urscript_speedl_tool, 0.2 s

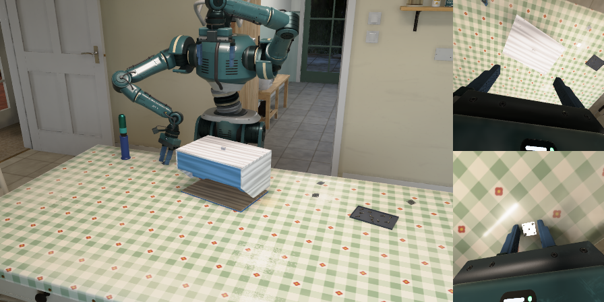R -293 741 1777, -29 94 -19, -66 -5 75, 36. L -39 240 1497, 0 100 0, 94 0 -33, 110. Base. Camera 757, 0 36 93, 100 0 0

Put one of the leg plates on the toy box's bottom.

speedl(in_tool([-0.001, -0.003, 0.003, 0.00, 0.00, 0.00]), a=5) # right
rq_move(171) # right
speedl(in_tool([0.000, 0.000, 0.000, 0.00, 0.00, 0.00]), a=5) # left
rq_move(0) # left
set_base([0.000, 0.000, 0.00])
